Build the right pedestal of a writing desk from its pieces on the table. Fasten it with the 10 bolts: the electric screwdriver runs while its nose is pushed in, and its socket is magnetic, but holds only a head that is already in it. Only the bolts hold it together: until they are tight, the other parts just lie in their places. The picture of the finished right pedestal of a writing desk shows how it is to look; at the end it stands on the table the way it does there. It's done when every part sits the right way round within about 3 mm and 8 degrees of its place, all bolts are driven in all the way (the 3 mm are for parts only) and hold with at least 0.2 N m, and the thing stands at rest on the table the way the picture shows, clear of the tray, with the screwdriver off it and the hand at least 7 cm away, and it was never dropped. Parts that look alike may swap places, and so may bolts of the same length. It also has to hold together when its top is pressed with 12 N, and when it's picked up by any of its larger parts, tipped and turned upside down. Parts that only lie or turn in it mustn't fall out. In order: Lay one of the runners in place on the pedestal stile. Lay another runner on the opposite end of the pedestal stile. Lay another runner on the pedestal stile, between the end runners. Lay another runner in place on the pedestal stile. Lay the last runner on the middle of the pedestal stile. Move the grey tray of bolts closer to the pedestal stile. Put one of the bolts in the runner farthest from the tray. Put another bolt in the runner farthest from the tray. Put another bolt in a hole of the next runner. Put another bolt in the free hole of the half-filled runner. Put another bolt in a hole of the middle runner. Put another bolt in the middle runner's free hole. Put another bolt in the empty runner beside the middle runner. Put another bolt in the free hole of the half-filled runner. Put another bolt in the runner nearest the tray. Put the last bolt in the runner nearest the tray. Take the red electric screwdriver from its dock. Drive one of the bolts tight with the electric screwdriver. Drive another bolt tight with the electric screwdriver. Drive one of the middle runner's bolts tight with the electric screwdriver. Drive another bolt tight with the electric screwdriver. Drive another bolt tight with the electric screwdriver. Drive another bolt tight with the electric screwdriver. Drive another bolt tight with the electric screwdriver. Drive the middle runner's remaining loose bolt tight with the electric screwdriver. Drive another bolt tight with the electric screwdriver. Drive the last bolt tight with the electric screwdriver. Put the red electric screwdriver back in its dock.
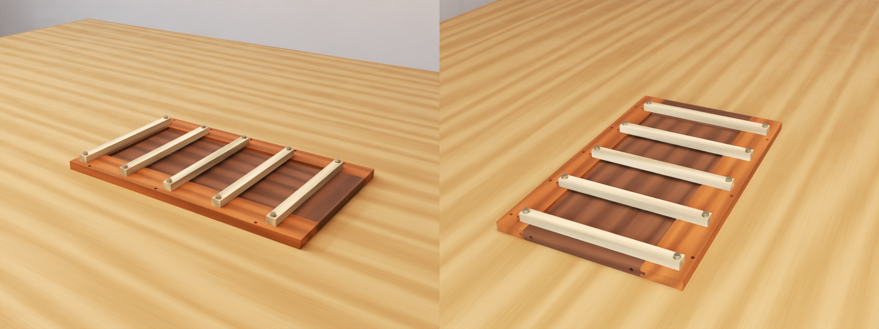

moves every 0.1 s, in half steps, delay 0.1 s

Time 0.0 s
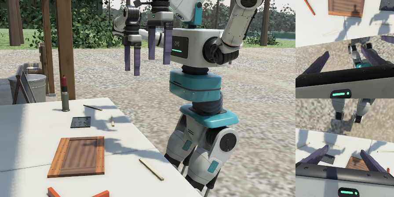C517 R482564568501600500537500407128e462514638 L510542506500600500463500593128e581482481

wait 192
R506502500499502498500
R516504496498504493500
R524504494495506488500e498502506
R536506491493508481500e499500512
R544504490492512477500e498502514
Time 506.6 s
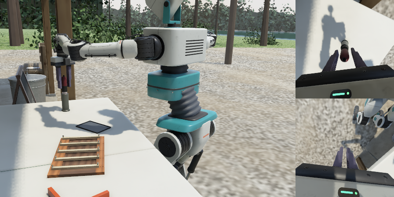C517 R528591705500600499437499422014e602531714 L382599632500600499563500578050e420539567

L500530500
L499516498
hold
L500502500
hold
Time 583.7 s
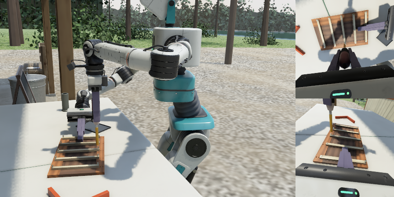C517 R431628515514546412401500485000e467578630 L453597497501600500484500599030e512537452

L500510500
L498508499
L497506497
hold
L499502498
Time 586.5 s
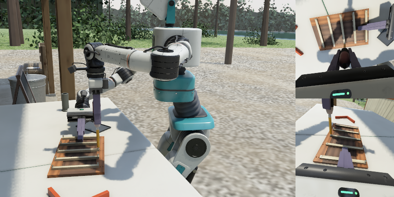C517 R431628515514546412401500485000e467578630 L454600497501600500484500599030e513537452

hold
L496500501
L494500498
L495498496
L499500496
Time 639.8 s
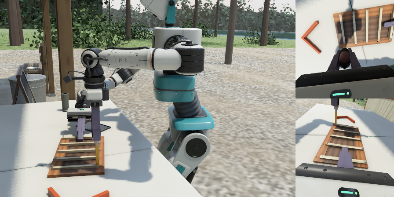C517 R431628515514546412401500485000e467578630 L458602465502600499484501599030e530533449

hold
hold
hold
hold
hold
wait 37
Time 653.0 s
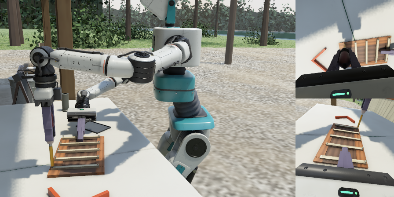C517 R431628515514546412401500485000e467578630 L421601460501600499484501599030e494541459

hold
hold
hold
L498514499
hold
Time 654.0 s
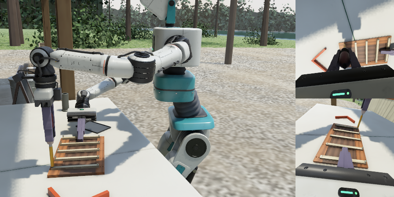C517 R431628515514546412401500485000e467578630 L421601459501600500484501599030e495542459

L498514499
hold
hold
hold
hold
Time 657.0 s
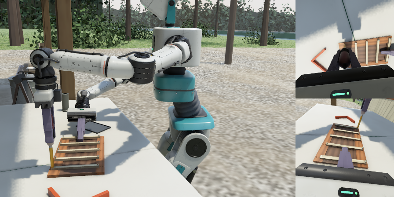C517 R431628515514546412401500485000e467578630 L421602459501600500484501599030e495542459

hold
hold
hold
hold
hold
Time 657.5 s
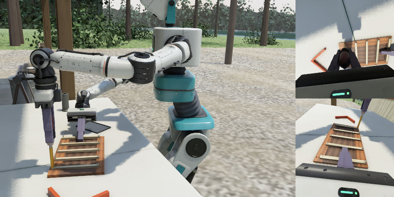C517 R431628515514546412401500485000e467578630 L421603459501600500484501599030e495542459

hold
hold
hold
hold
hold
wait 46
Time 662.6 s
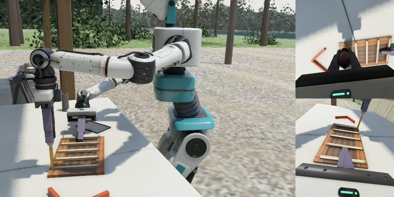C517 R431628515514546412401500485000e467578630 L421603460502600499484501599030e495542459

L498512499
L499508498
L499502498
L499496498
L498490499
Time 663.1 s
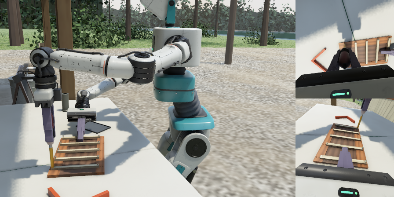C517 R431628515514546412401500485000e467578630 L421602459501600500484501599030e495542459

L498482501
L497478512
L495486526
L490490541
L490494551
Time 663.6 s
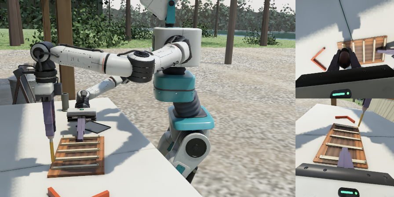C517 R431628515514546412401500485000e467578630 L420598464501600500484500599030e494541460

L489500553
L491506545
L494510527
L496510513
L496510505
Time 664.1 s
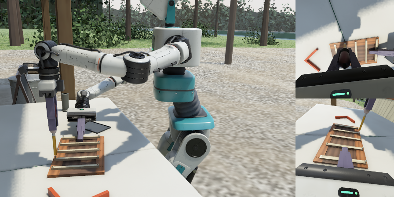C517 R431628515514546412401500485000e467578630 L419598475502600500484501599030e491542462

L498508501e501494498
L499506498
L497504497
L496504499
L498504499
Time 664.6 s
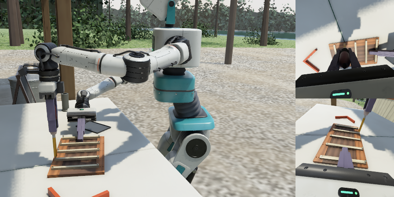C517 R431628515514546412401500485000e467578631 L418600475502600500484500599030e491542461

hold
hold
hold
hold
hold
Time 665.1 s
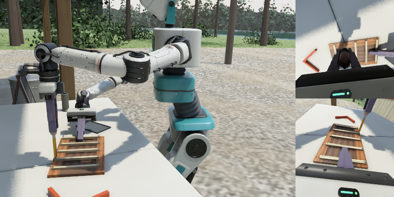C517 R431628515514546412401500485000e467578631 L419600475501600500484500599030e491542461

hold
hold
hold
hold
hold
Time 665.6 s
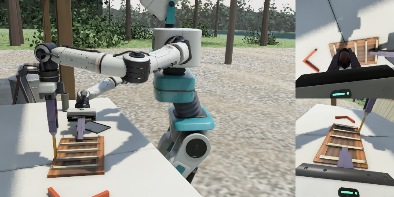C517 R431628515514546412401500485000e467578631 L419600475502600500484500599030e491542461

hold
hold
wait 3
L499502498
L499502496
L501502498
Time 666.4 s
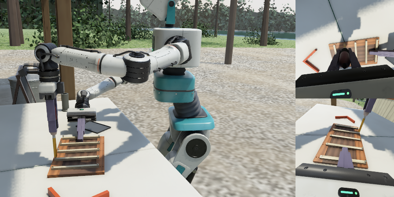C517 R431628515514546412401500485000e467578631 L419600475501600500484500599030e491542461

L500502500
L499502502
L498502501
L496502501
hold
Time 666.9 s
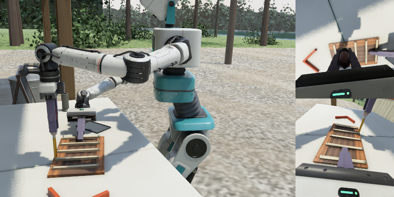C517 R431628515514546412401500485000e467578631 L419600476501600500484501599030e491542461

L496500499
L497500497
L499500498
L501502498
L501510498
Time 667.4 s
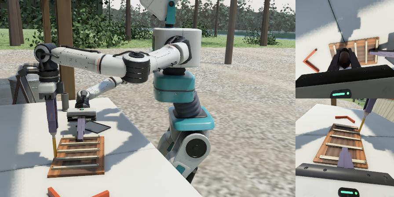C517 R431628515514546412401500485000e467578631 L418600475502600500484500599030e491542462

L498512499
L498512499
hold
hold
L498508499
L498502499
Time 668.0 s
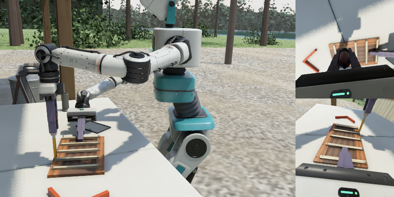C517 R431628515514546412401500485000e467578631 L418601475501600500484501599030e491542462

L498498499
hold
hold
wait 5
L498504499
L499506498
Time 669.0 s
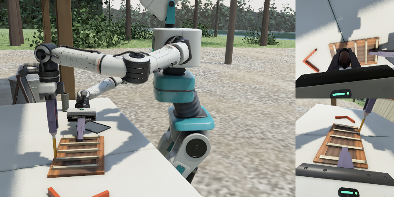C517 R431628515514546412401500485000e467578631 L418600475501600500484500599030e491542462

L498508499
L500510500
L500514500
L499514498
L499514498
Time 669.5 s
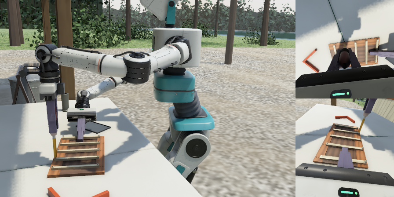C517 R431628515514546412401500485000e467578630 L419601475501600499484501599030e491542461

hold
hold
hold
hold
L498512499
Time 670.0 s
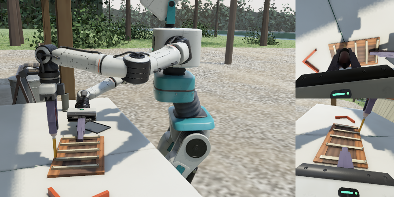C517 R431628515514546412401500485000e467578631 L419601475501600500484500599030e491542461

hold
hold
L500514500
hold
hold
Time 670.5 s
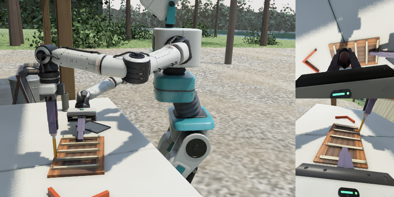C517 R431628515514546412401500485000e467578631 L419601475501600499484501599030e491542462

hold
hold
hold
hold
hold
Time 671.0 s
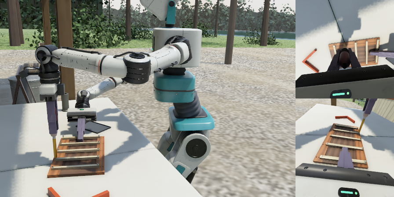C517 R431628515514546412401500485000e467578631 L419601475501600499484501599030e491542461

L499514498
hold
hold
hold
L498514499
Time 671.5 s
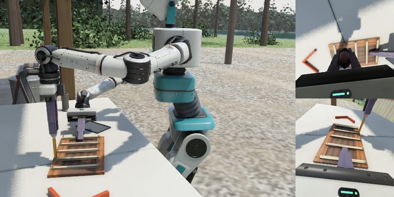C517 R431628515514546412401500485000e467578631 L419602475501600500484500599030e491543461

hold
hold
hold
hold
hold
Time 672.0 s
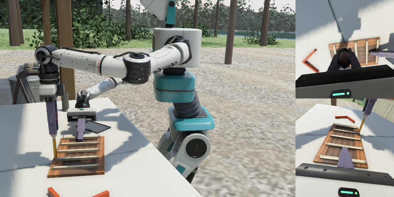C517 R431628515514546412401500485000e467578631 L418602475501600500484501599030e491543462

L498514499
hold
hold
hold
hold
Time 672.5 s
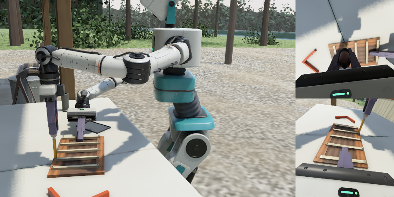C517 R431628515514546412401500485000e467578631 L418602475501600500484501599030e491543462

L498514499
hold
hold
hold
L498514499
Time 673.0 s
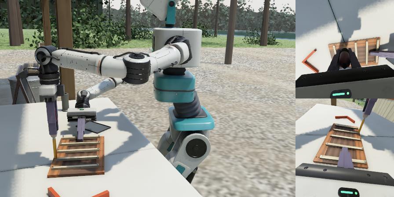C517 R431628515514546412401500485000e467578631 L418602475501600500484501599030e491543462

hold
hold
L498514499
hold
hold
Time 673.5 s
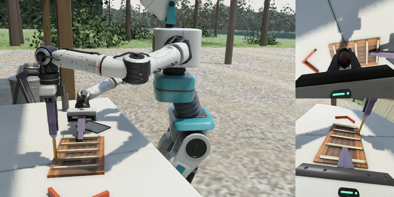C517 R431628515513546412401500485000e467578631 L418602475501600500484501599030e491543462

L498514499
hold
L499514498
hold
hold
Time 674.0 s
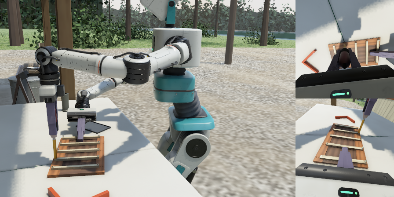C517 R431628515513546412401500485000e467578631 L418602475501600500484501599030e491543462

L498514499
hold
hold
hold
L498514499
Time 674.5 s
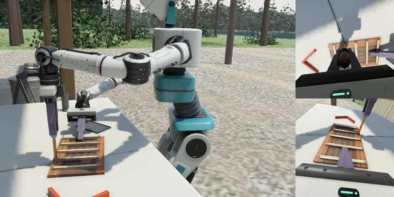C517 R431628515513546412401500485000e467578631 L419603475501600500484501599030e491543462

hold
hold
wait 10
L498510499
L498506499
L498500499
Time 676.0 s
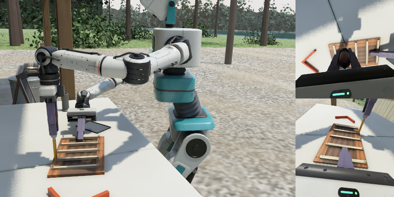C517 R431628515513546412401500485000e467578631 L419602475501600500484501599030e491543462

L498494499
L498490499
L499482504
L496478515
L493486531
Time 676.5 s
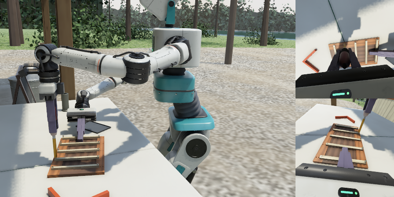C517 R431628515514546412401500485000e467578631 L419600476501600500484500599030e491542461

L489492547
L490496551
L488502551
L491506539
L493510523
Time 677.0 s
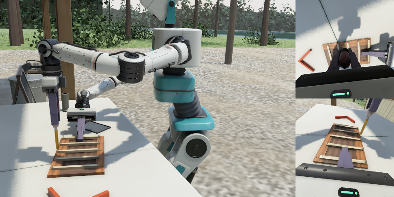C517 R431628515514546412401500485000e467578631 L417597486502600500484501599030e486542465

L497510510
L497510503
L498508499
L498506499
L498504499
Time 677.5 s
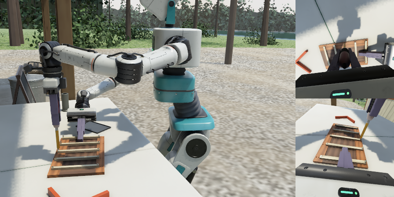C517 R431628515514546412401500485000e467578631 L416599491501600500484500599030e485544466

L498504499
hold
hold
hold
hold
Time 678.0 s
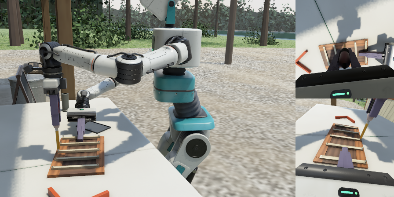C517 R431628515514546412401500485000e467578631 L416600491501600500484500599030e485544466

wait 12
L499502496
L500502494
L501502498
hold
L499502502
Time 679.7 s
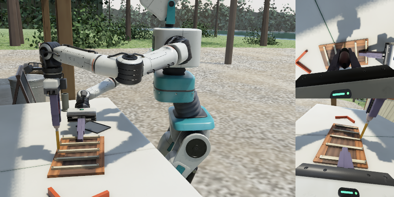C517 R431628515514546412401500485000e467578631 L416600491501600500484500599030e485544466

L497502503
L495502503
L494502498
hold
L497502495
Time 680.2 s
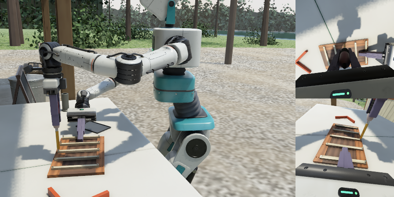C517 R431628515514546412401500485000e467578631 L416600491502600500484501599030e484544466

L499500496
L501502498
L500508500
L498512499
L498510499
